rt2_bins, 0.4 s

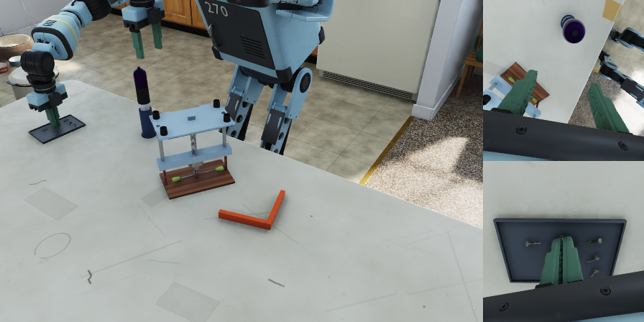R 613 -306 15, 0 0 -100, -98 -20 0, 2. L 442 12 293, -1 1 -100, -98 -19 1, 66. Base. Camera 1160 980 762, -61 -54 -58, -66 75 -1

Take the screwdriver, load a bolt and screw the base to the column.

0 127 128 140 128 128 128 255 128 125 127 128 128 128 102 128 128 128
